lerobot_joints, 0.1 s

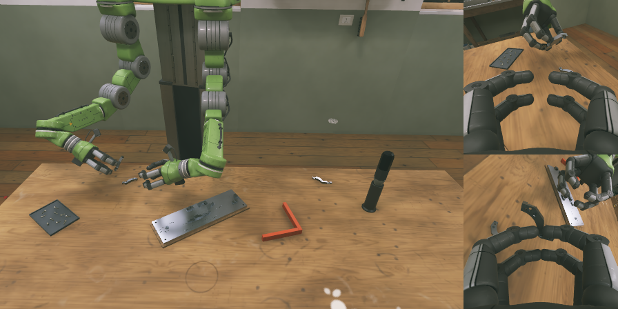R joints 10 -16 63 48 106 -132 2, 466 -58 102, -6 84 -54, 72 41 56, 4, tips 18 -10 131, 18 10 131, -18 6 129, -18 -6 129. L joints 16 -14 71 28 113 -128 25, 485 78 119, 1 -94 -35, -99 5 -15, 18, tips 18 17 131, 18 -17 131, -18 -17 131, -18 17 131. Torso joints 676. Base. Camera 1163 556 717, -81 -21 -55, -26 96 1
{"right_j1.pos": 10.1, "right_j2.pos": -16.1, "right_j3.pos": 62.6, "right_j4.pos": 47.9, "right_j5.pos": 105.6, "right_j6.pos": -131.9, "right_j7.pos": 2.3, "right_grip.pos": 3, "right_thumb_x.pos": 18.4, "right_thumb_y.pos": -9.9, "right_thumb_z.pos": 130.6, "right_index_x.pos": 18.4, "right_index_y.pos": 9.7, "right_index_z.pos": 130.9, "right_middle_x.pos": -18.4, "right_middle_y.pos": 5.9, "right_middle_z.pos": 129.3, "right_ring_x.pos": -18.4, "right_ring_y.pos": -6.3, "right_ring_z.pos": 129.3, "left_j1.pos": 16.3, "left_j2.pos": -14.5, "left_j3.pos": 70.8, "left_j4.pos": 27.7, "left_j5.pos": 113.3, "left_j6.pos": -128.3, "left_j7.pos": 24.6, "left_grip.pos": 15, "left_thumb_x.pos": 18.4, "left_thumb_y.pos": 17.2, "left_thumb_z.pos": 130.8, "left_index_x.pos": 18.4, "left_index_y.pos": -17.1, "left_index_z.pos": 131.2, "left_middle_x.pos": -18.4, "left_middle_y.pos": -17.2, "left_middle_z.pos": 130.9, "left_ring_x.pos": -18.4, "left_ring_y.pos": 17.2, "left_ring_z.pos": 130.7, "t1.pos": 676.0, "forward.pos": 0.0, "left.pos": 0.0, "turn_left.pos": 0.0}

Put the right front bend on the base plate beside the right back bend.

{"right_j1.pos": 10.1, "right_j2.pos": -15.5, "right_j3.pos": 63.0, "right_j4.pos": 44.4, "right_j5.pos": 108.0, "right_j6.pos": -130.5, "right_j7.pos": 8.1, "right_grip.pos": 0, "right_thumb_x.pos": 18.4, "right_thumb_y.pos": -5.0, "right_thumb_z.pos": 127.6, "right_index_x.pos": 18.4, "right_index_y.pos": 3.0, "right_index_z.pos": 127.6, "right_middle_x.pos": -18.4, "right_middle_y.pos": 2.7, "right_middle_z.pos": 127.2, "right_ring_x.pos": -18.4, "right_ring_y.pos": -2.9, "right_ring_z.pos": 127.7, "left_j1.pos": 15.8, "left_j2.pos": -15.0, "left_j3.pos": 71.6, "left_j4.pos": 24.7, "left_j5.pos": 116.5, "left_j6.pos": -127.6, "left_j7.pos": 30.6, "left_grip.pos": 15, "left_thumb_x.pos": 18.4, "left_thumb_y.pos": 17.3, "left_thumb_z.pos": 130.9, "left_index_x.pos": 18.4, "left_index_y.pos": -16.7, "left_index_z.pos": 131.1, "left_middle_x.pos": -18.4, "left_middle_y.pos": -17.3, "left_middle_z.pos": 130.8, "left_ring_x.pos": -18.4, "left_ring_y.pos": 17.3, "left_ring_z.pos": 130.7, "t1.pos": 676.0, "forward.pos": 0.0, "left.pos": 0.1, "turn_left.pos": 0.0}
